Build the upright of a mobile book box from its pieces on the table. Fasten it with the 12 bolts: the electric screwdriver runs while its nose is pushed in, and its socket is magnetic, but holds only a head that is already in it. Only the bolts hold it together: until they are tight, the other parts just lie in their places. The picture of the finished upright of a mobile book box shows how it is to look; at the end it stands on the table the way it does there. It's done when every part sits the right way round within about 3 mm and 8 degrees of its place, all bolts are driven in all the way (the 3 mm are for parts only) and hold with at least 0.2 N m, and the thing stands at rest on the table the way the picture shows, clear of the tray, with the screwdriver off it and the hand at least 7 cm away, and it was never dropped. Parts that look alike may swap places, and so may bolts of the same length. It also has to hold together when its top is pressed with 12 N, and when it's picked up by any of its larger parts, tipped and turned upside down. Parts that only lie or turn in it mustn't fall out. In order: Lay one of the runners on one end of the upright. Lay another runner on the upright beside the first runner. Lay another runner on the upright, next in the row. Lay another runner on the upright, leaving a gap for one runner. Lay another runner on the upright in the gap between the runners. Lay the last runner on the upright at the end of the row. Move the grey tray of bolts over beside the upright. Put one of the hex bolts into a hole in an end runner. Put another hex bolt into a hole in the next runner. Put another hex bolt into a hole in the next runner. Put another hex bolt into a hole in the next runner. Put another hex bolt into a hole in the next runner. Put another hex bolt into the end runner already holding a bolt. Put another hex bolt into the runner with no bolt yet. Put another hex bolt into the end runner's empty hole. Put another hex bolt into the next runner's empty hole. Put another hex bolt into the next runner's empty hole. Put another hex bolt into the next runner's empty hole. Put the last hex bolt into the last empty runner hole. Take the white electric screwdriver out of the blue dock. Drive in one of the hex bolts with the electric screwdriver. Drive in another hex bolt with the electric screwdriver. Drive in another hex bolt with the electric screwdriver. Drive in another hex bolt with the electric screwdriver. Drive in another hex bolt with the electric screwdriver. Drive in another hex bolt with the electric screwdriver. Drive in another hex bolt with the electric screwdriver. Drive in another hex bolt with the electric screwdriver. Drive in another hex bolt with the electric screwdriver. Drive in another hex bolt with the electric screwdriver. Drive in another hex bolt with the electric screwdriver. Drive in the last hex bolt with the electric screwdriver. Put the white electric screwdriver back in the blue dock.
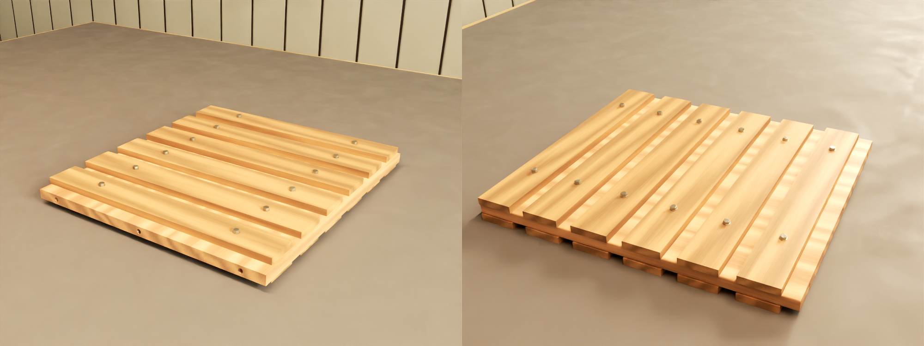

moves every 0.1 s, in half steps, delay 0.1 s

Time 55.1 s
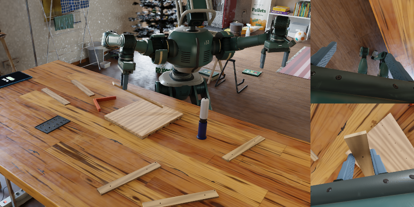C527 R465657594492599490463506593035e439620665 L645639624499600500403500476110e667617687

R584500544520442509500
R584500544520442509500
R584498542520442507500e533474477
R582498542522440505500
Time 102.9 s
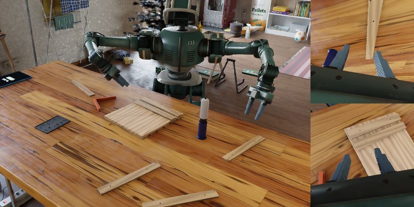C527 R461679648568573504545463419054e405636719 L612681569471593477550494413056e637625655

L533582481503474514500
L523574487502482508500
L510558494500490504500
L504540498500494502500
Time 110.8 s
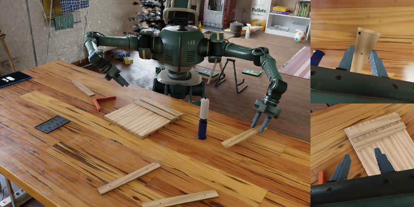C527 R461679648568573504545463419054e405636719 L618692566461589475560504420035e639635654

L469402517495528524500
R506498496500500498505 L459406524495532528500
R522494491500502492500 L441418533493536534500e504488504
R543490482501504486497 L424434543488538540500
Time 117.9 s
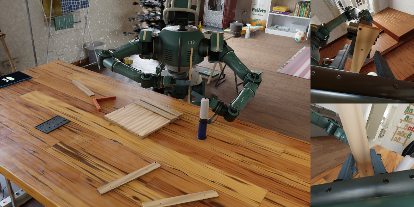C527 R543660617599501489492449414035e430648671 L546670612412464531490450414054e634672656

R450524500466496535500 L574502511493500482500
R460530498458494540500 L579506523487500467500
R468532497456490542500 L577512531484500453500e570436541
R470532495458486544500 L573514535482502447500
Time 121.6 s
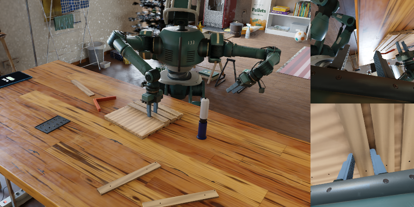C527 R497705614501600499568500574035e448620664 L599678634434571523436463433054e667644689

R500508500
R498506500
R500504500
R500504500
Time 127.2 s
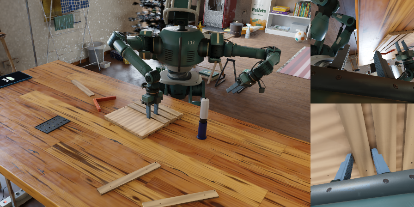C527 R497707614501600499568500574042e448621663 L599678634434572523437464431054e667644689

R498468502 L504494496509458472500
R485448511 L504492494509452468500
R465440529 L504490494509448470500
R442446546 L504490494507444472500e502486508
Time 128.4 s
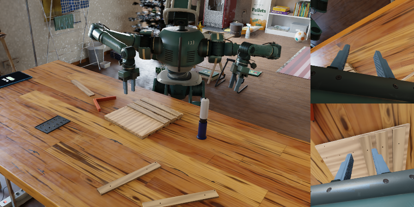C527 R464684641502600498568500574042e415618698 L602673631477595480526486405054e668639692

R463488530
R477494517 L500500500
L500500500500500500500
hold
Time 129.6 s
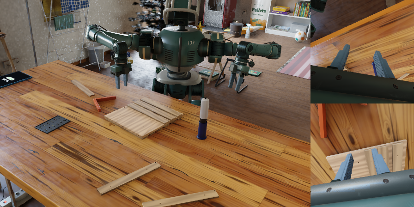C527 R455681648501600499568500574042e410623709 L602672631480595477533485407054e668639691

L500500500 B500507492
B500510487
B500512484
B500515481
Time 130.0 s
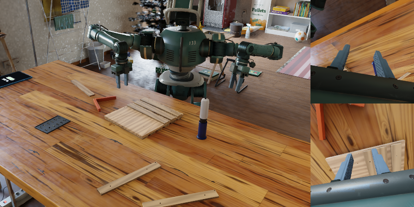C527 R456681651501600499570500571042e413623713 L602672629480595478530485406054e670639686

B501518477
B501520473
B501522471
B500525468
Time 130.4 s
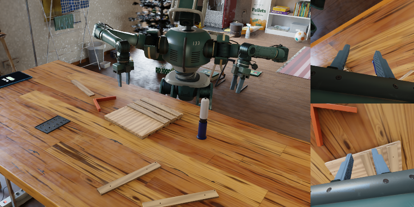C527 R458681656501600499576500565042e420623721 L602672623478595480522485404054e674639674

B501527465
B501529462
B501531459
B501533457
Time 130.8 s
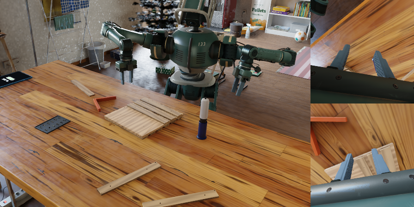C527 R461681663501600498582500558042e428623730 L601672615476595482513485402054e678639662

B501535456
B502536454
B502537452
B502537451
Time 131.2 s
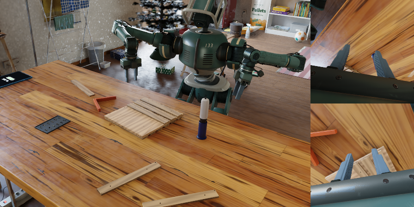C527 R467681672501600498589500546042e443623743 L599672605474595486499485401054e681639642

B502538450
B502539449
B502540449
B501540449
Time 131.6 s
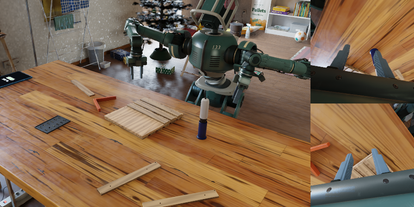C527 R475681680501600498595500532042e462623754 L595672594472595490484485402054e682639618

B501539449
B502538449
B502538450
B502538451
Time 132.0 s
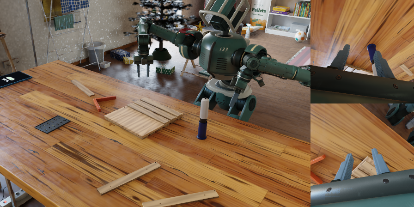C527 R484681688500600498599500517042e482623763 L589672585471595494469485406054e679639594

B502537452
B502536454
B501534456
B501532457
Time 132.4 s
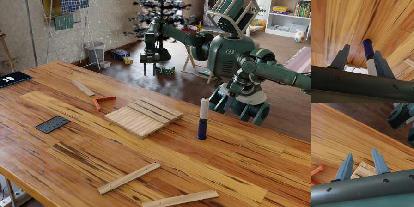C527 R493681693500600498600500502042e503623768 L583672576470595499456485412054e672639572

B501531459
B501529462
L500500500 B501527466
B501525468
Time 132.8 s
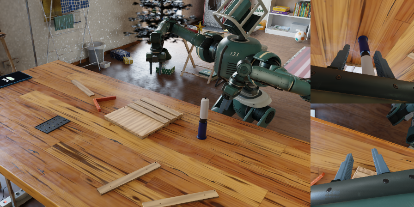C527 R502681697500600498600500490042e521623770 L576673570470595502445485418054e664639555

B501522471
B500520474
B500517478
B500514481
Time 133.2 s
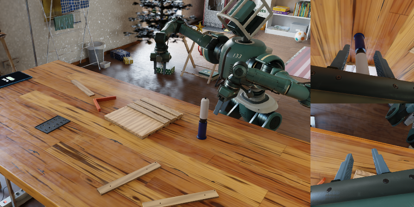C527 R508681699500600498598500482042e534623770 L571672566471595505439485423054e657639543

B500512485
B500509488
B500506492
B500503496
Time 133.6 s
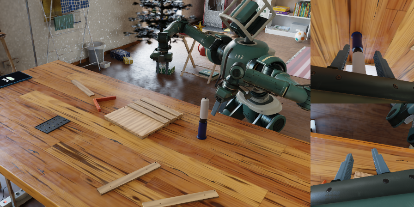C527 R511681700500600498597500477042e541623770 L569672564471595506435485425054e653639537

hold
hold
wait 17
L498500492500500500504
L495498476500498500500
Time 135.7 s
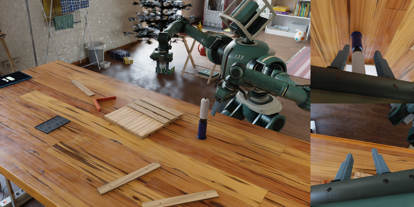C527 R511681700500600498597500477042e542623770 L569672564471595506435485426054e653639536

L492496454500494502500
L487492431500492504500
L482490413502492504500
L480492405502492502500
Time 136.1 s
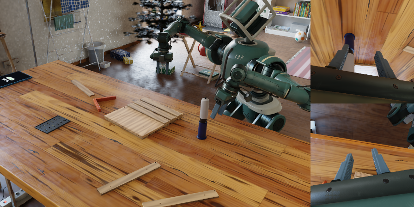C527 R511681700500600498597500477042e542623770 L567671554469595505438484423058e654640536

L478496405500488504500
L478498403500486506503
L478504403502482508500
L478512403502478510495
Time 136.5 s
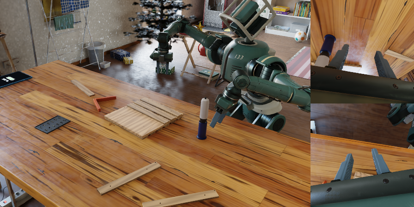C527 R511681700500600498597500477042e542623770 L562670533466594504445483418061e652640536

L478518405501472512500
L478522405503468514500
L478530407505464516500
L480536411509460518500
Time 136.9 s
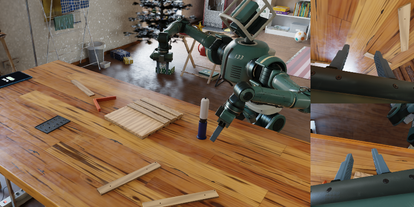C527 R511681700500600498597500477042e542623770 L558674512458591499464482409056e650641535

L478542413511458520500e490504500
L476544413511458522500
L476546415513458525500
L476548417515458527500
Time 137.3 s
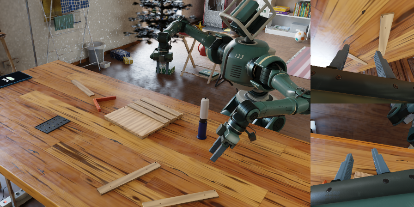C527 R511681700499600498597500477042e542622770 L553682493447584491495487401056e647642535

L477548425513462525500
L483548441511472519500
L488544461507482512500
L493536482504490506500
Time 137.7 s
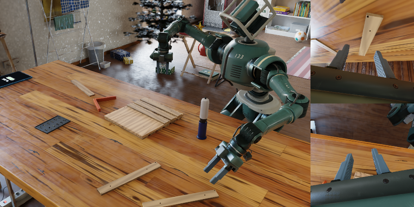C527 R511681700500600498597500477042e542622770 L549693477437576484523498403056e640647535

L496524496
hold
hold
hold
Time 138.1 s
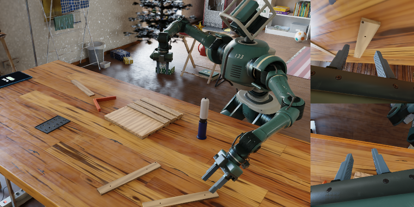C527 R511681700500600498597500477042e542622770 L548698475436574482527500404056e638649535

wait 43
L500502500
L492510498
L482520493
L474530491
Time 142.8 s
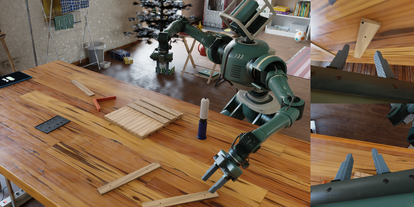C527 R511681700500600498597500477042e542622770 L547699474436575482527500404056e637650535

L472536491
L480536493
L492528496
L500516498
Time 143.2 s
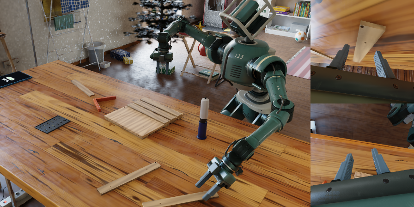C527 R511681700500600498597500477042e542622770 L542706473436575482527500404056e628653536

L500506500
hold
hold
L500500500500500500460
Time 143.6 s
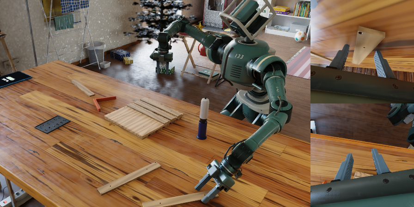C527 R511681700500600498597500477042e542622770 L542708473436574482527500404056e627654536

L500500500500500500460
L500500500500500500460
L500500500500500500460
L500500500500500500490
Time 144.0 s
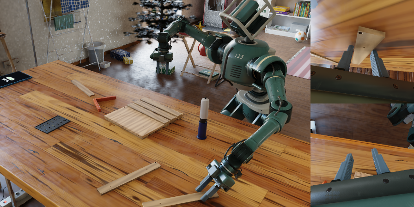C527 R511681700500600498597500477042e542622770 L542708472436574482527500404036e627654536

L500500500500500500490
L500500500500500500490
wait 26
L500490500
L502470500
L500446504
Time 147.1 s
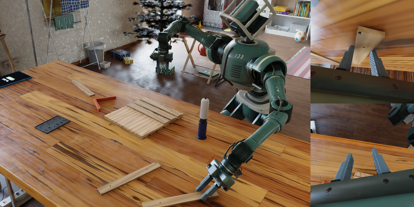C527 R511681700500600498597500477042e542622770 L542707473436575482527500404035e627654536

L497424514504498502500
L495412528508496502500
L498408540512496503500
L496408550514494503500e532460497
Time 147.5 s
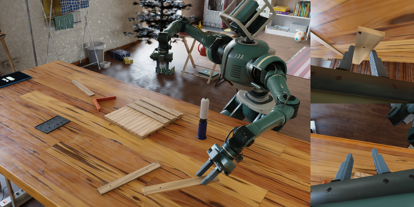C527 R511681700500600498597500477042e542622770 L541690477435575484529504404035e632648535

Re500504500 L494406554516494503500
L494408556516494503500e520470501
Re502510500 L494412554516494503500
L492408556516494505500e508468502
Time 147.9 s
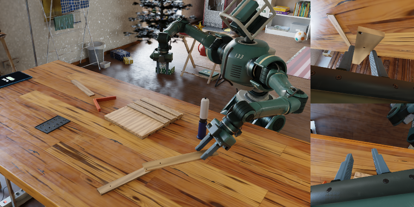C527 R511681700500600498597500477042e542622770 L540670489435575489533516407035e638641535

L494414556516494503500
R498496494496504498514 L496410558516492503500
R499498482490514496500 L497416562518492501500
R497494466480528489500 L495424570522490501500
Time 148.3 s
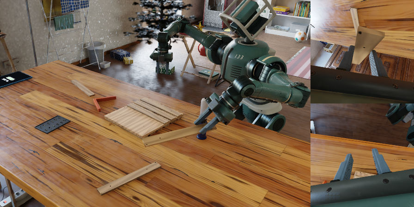C527 R511681699501600496597498475048e542623769 L539651501434575494538527412035e639635535

R498490450473540483500 L492436582528488501500
R497486442469546479500 L490454594536484502500
R497486438469548475500 L490472604540482502500
R497484438469548471500 L489486610544482500500
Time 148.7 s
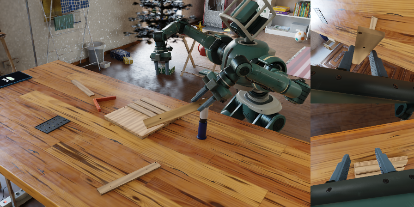C527 R511678688510596475583478449056e540623768 L537638520433574504547547425035e638631536

R497482440469546467500 L491494610546480498500e506496500
R495482440472544463500 L491498608546480496500
R495482442472544461500 L489498608546482494500
R495482442474542457500e490506490 L487500608546482492500
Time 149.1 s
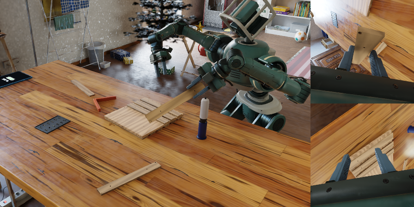C527 R510674674521584450552447433056e538625766 L535637544433572519558566452035e640631536

R495480442476538455500 L489498610546482490500
R495480442478536453500 L489496610544482490500e486488503
R494480444478534451500 L489496612543482488500
R494480444478530447500 L489498610541484488500
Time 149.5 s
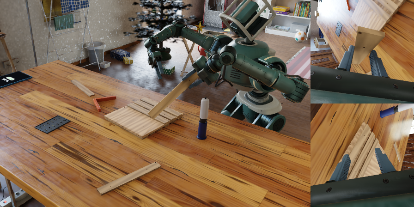C527 R508670661529564429509424435056e535627763 L532636567435568533567572485035e637630536

R497478442478526445500 L489500608539486488500
R496478444480524445500 L487500606537486486500
R496478446480520443500 L489498608535488485500
R494478446481516441500 L491498610533490487500
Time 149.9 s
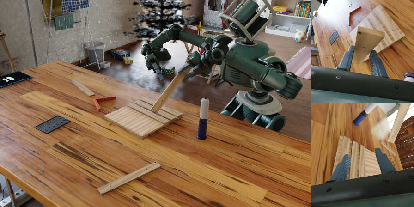C527 R507665649536538415464421450056e530632758 L530636591437564545575565512035e630627537

R492478446483514439500 L491498610531490487500e459474516
R494480444484510443500 L490496604527490487500
R499482440484506449500 L488496592520494489500
R503486442488504459500e480522457 L485498573514496495500
